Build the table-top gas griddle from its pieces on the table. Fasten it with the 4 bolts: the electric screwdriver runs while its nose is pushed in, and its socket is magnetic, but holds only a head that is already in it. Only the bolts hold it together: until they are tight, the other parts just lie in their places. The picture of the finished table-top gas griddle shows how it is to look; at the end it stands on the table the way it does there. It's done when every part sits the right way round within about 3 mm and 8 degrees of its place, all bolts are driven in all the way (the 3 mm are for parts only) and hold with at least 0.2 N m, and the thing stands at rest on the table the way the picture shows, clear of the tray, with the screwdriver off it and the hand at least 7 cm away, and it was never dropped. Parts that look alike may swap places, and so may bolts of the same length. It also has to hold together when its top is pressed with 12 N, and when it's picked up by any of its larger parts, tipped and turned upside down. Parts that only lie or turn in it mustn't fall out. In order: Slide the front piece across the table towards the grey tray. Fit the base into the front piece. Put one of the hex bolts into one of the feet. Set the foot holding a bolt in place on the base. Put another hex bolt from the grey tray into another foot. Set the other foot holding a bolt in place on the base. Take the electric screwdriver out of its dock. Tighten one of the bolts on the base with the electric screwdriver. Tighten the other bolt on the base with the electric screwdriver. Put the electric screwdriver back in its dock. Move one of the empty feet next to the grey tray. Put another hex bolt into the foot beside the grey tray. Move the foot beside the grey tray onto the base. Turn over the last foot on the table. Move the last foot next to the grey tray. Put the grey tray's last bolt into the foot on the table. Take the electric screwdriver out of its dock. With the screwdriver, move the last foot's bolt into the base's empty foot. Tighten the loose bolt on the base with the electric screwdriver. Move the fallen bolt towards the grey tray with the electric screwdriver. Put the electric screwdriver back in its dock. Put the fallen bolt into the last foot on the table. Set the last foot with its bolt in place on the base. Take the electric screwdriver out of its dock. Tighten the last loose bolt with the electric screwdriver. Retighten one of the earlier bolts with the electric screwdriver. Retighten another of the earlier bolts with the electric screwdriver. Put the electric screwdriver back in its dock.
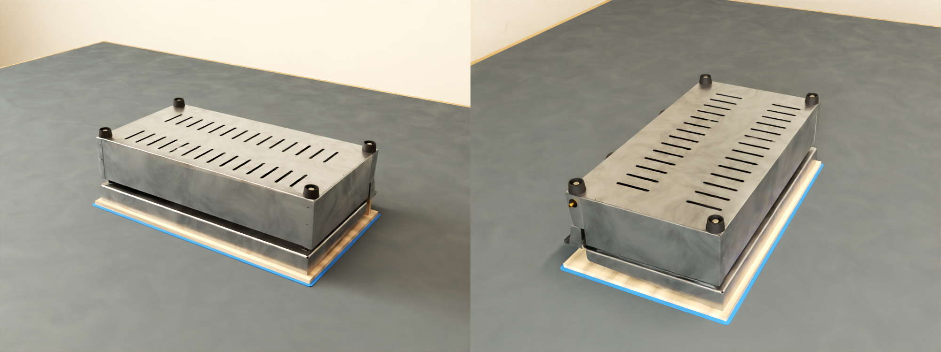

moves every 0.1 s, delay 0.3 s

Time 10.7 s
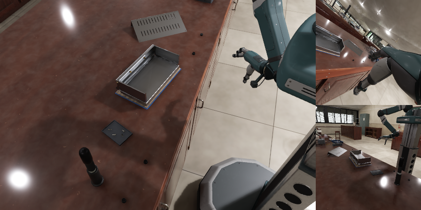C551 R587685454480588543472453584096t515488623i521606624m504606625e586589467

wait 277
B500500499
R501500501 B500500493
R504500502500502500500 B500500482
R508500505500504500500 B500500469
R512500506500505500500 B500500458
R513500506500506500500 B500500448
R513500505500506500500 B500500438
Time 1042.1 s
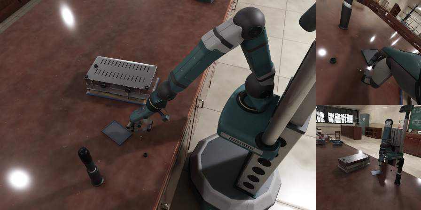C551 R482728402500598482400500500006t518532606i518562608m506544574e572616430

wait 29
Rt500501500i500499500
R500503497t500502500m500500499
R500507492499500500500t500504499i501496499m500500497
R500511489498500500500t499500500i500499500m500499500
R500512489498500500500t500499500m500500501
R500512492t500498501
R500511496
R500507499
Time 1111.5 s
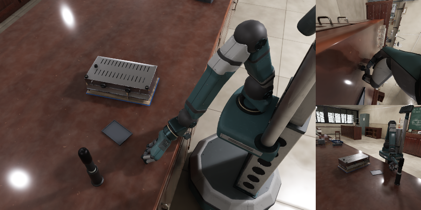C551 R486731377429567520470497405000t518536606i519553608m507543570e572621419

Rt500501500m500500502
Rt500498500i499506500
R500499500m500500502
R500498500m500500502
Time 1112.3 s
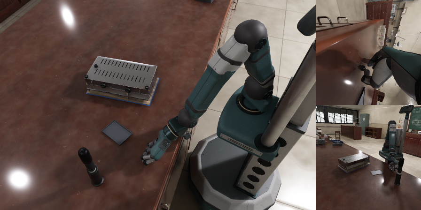C551 R486730377429568520470497405006t517532606i518562608m507543573e573620419

hold
R500499500
R502495500499501498500
R504491499498502496500
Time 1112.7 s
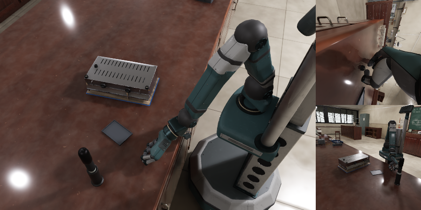C551 R486730377429567520470497405006t517532606i518562608m507543574e573620419

R505488499496504492500
R505487499494507489500
R504487498492509487500
R504486498492510487500
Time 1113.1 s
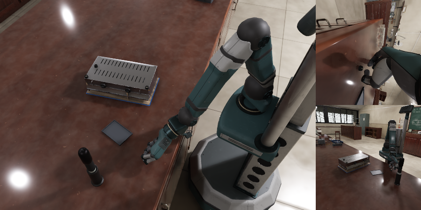C551 R487728377434572520467496406006t517532606i518562608m507543574e576619421

R505486498493510487500
R505485498493510488500
R504488498495508490500
R503491499496506492500
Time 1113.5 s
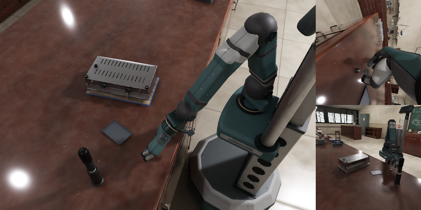C551 R490722376453586519452493413006t517532606i518562608m507543574e581616424

hold
R501498500499501499500
hold
hold
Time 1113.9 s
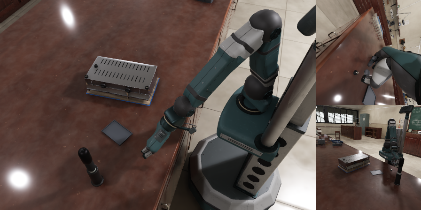C551 R491719376462591518445494417006t517532606i518562608m507543574e584615425

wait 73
Rt500500501i500501501
Rt501495506i499508509m499501508
Rt501483516i498522517m498507527
Rt501469517i501535514m497533545
Rt498465509i503530506m498557539
Rt498475501i505516500m499546521
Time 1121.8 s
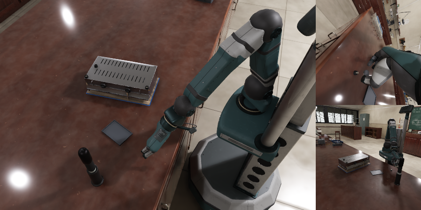C551 R492719376462591518445494417018t518525614i516573619m506544586e584615425

Rt497487498i503508498m501528503
Rt498494499m501514500
hold
Rm500504500
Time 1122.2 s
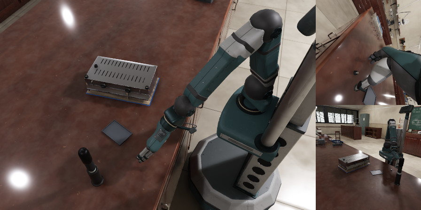C551 R492719376462591518445494417096t516490623i521604624m504600625e584615425

hold
R498498499500499501500t500505502i500494502m500495500
R493494495502496505500m500495500
R487489490504492509500t500505501m500496500
R484486487505490512500i500497501m500500499
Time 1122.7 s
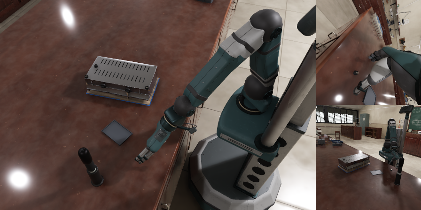C551 R491719376462591518445494417096t515489623i521604624m504605625e584615425

R483485486505489514500t500510502i500492501m500497500
R482484486506489515500t501519503i500487502m500494501
R482484485506489516500t501518502i500489501m500493501
R481484485506490516500t500492498i500507499m500501500
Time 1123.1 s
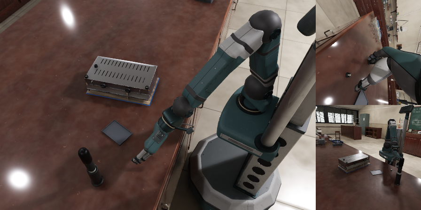C551 R486714371448584518456492411091t515494625i521599626m504601625e582616424

R482485485506491516500
R482485485507491516500
R483485485507491516500
R482484484507492517500
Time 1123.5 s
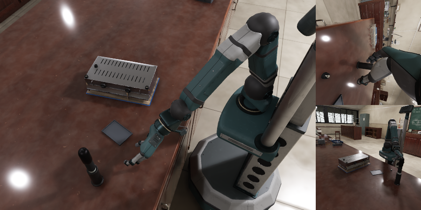C551 R477707365429569516471492405077t515503626i521594627m504597626e580617422

R481484484507493517500
R481484484507493517500
R481485485507494517500
R480484485507495517500
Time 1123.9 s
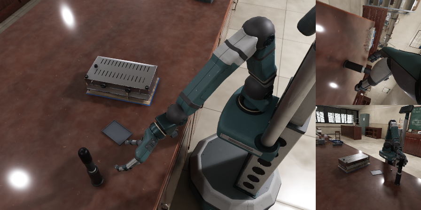C551 R468699358412546512486498401090t515495624i521599626m504600626e576619419

R477484486507496517500
R472487490507498515500
R467491494505500511500
R466495498503502506500
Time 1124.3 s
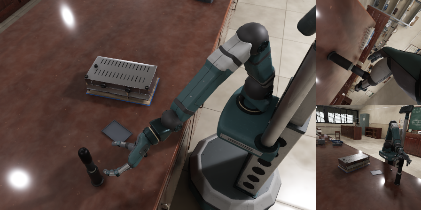C551 R460692352404526509492505400090t515494624i521599626m504600626e571622415

R468499501501502503500
R470500504500503501500
R470501505500503500500
R470500506500503500500
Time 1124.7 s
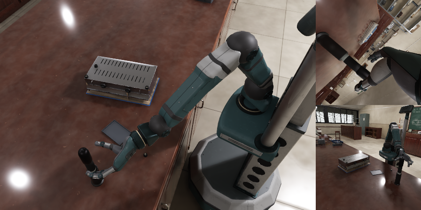C551 R445688351401512511490510401090t515494624i521599626m504600626e562628412

R471500505500503500500
R476500504500502500500
R483500503500502500500
R491499502
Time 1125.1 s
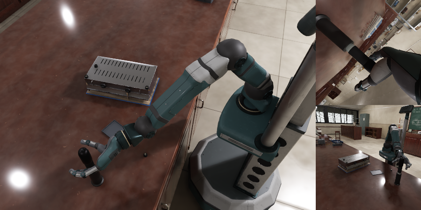C551 R434689353402511515487510401090t515494624i521599626m504600626e555634410

hold
hold
hold
hold
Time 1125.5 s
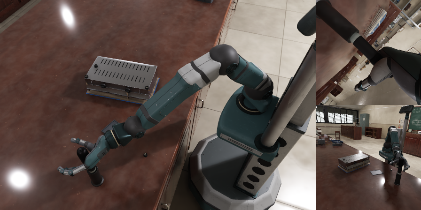C551 R427689354402512517485510402090t515494624i521599626m504600626e552636410

Rt501503501i501492500m500498500
Rt507517502i500462493m500482496
Rt513540498i500443466m501450477
Rt514558484i500458445m501447453
Rt512550478i500485449m501466447
Rt507527484m500490464
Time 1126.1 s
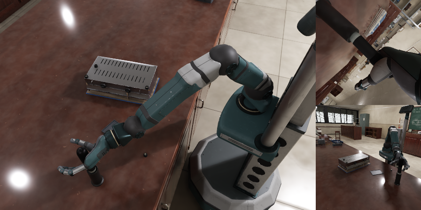C551 R427689354402512517485510402058t519505626i521570623m504586623e553636410

Rt502513489i500502488
Rm500501488
Rt501507494i500503488m500502487
Rt501505497i500504487m501502486
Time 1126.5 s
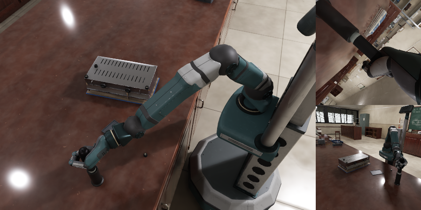C551 R428689354402512516485510402000t534558608i520538575m505539575e553636410

R500494501t501506495i500505486m501503486
R499484502t501507494i500506486m501504485
R499473503i500507485m500505486
R500466503t500507495i501508484m500506485
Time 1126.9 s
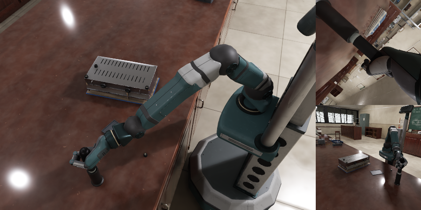C551 R428689353402512516485511402000t534560605i520538574m505538574e553636410

R500463502t500507496
R500461501t499507496m500507484
R500461501t499508496i500507484m500507483
R501463501t499508495m500508483
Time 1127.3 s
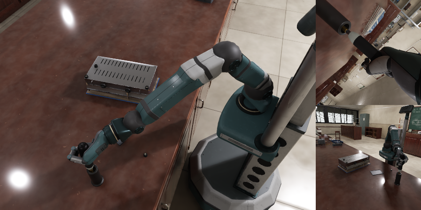C551 R428678354402511516485511402000t535563602i520538573m505538573e556632412

R501468500i500507483m500508482
R500475500t499508495i501507483
R500484500499500499500t499509495
Ri501507483m501508482
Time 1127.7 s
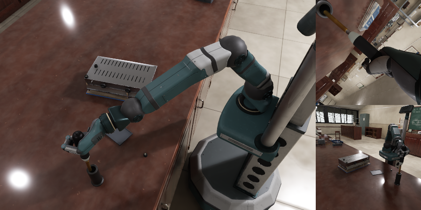C551 R428663354402511517485511402000t535564602i520537573m505538572e559629413

Rt499509494
Ri501507482m501508481
Rt499510493
hold
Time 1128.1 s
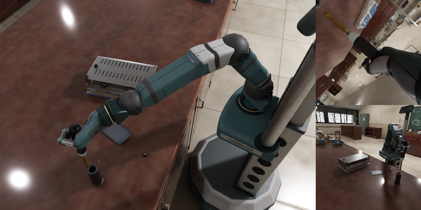C551 R427658354402512517484510402000t535564603i520537573m505537572e560629414

Ri501507482m500508480
Rt498510493i501507481
hold
Rt498511493m501508480
Ri501507481
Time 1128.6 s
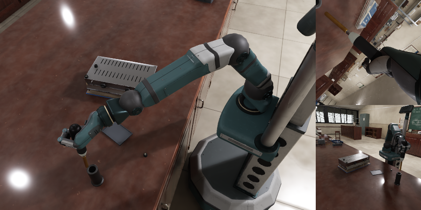C551 R427658354402512517484510402000t535564602i520537573m505537571e560629414

Rm501508479
Rt498511492i501506480
hold
hold
Rt498512492
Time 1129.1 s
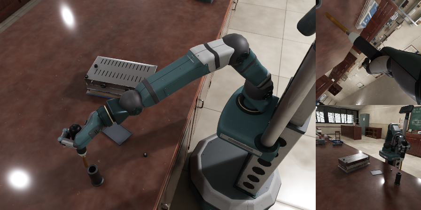C551 R427658354402512517484510402000t535564603i520537572m505536571e560629414

Rm501508479
hold
Rt498512491i501507479
hold
hold
hold
Ri501507479
hold
Rt498512491
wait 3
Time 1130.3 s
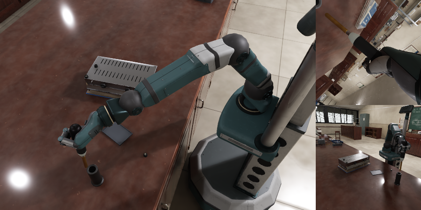C551 R427658354402512517484510402000t535564603i520536572m505536571e560629414

hold
hold
hold
Rt497512492
hold
hold
Rt498512492
hold
hold
hold
hold
Rt498512492
hold
Rm500508479
hold
hold
hold
hold
Rm501508479
hold
hold
hold
Ri502506479
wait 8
Rt497512492
hold
Ri501507479
hold
hold
hold
hold
hold
Rt498511492m501509480
R506501503
R515506508500500499500
R525510514501500498500
R532515518
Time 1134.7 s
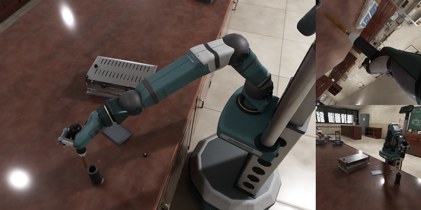C551 R429658355402512517484510402000t535565602i520536572m505536571e561628414

R537518522501500498500
R541520525501501497500
R541519527501501497500
R540519526501501497500
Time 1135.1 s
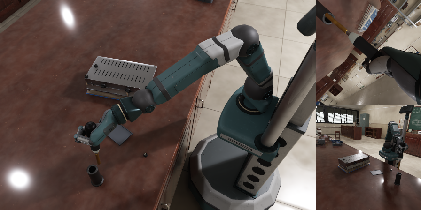C551 R443665362402513517485512402000t535565602i520536572m505536571e570622419

R540520525501501497500
R540520525501501497500
R538519525501501497500
R534518523501501497500t498511493
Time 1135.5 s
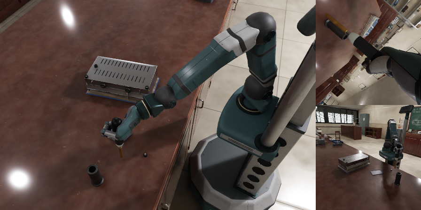C551 R458672371403515518484513402000t535565602i520536572m505536571e582616426

R524518517
R511518509501501498500
R502514503
hold
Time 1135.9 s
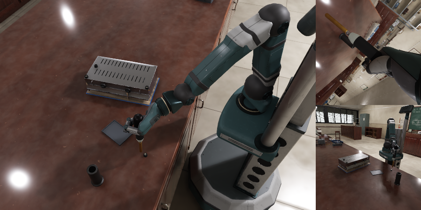C551 R472680380403517519484515402000t535564603i520536572m505536570e591613430

hold
hold
hold
hold
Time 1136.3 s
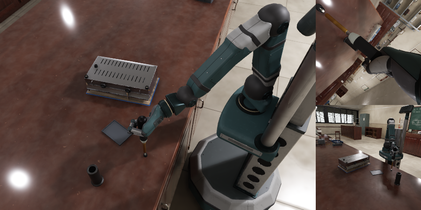C551 R472684381403518519484516403000t535564603i520536572m505536570e590613430

hold
hold
hold
Rt499511493
hold
hold
Rt498511492
hold
hold
hold
hold
hold
hold
hold
hold
hold
Rt498510493
hold
hold
hold
Rt498510494
hold
hold
hold
hold
Rm500509481
hold
hold
hold
hold
hold
Rm501509481
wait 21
Rt499510493
hold
hold
hold
hold
Ri501507479
Rt498510493
hold
hold
hold
hold
hold
hold
Rt498510494
hold
hold
hold
hold
hold
hold
Rt497510493
hold
hold
Rt498510494
hold
hold
hold
hold
hold
hold
hold
hold
hold
hold
hold
hold
hold
hold
Rt498511493
hold
hold
hold
Ri502507479
Rt499511492
hold
hold
hold
hold
hold
Ri501507479
hold
Rt497510493
hold
hold
hold
Rt498510494
hold
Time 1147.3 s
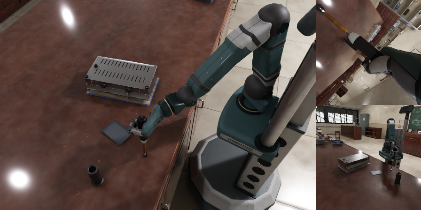C551 R472684381403518519484516403000t536565603i520536572m505536570e590613430

hold
hold
hold
hold
hold
hold
Ri501507480
hold
Rm500509482
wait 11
R501501500
R501504499
R501506499500500499500
R501507499m501509481
R501506499
R501504499
hold
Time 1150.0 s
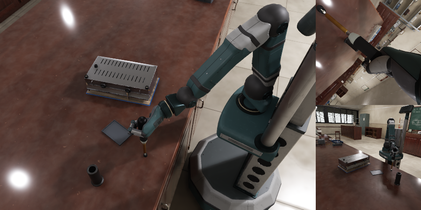C551 R472686381403518519484516403000t536565603i520536572m505536570e589614429

hold
R500499500
hold
hold
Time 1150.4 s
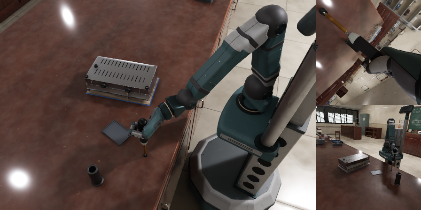C551 R472687380403518519484516403000t536565603i520536572m505536570e588614429

hold
hold
Ri502507480
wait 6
Ri501507480
hold
hold
R501499500
R502499500
hold
R501499499
hold
hold
hold
hold
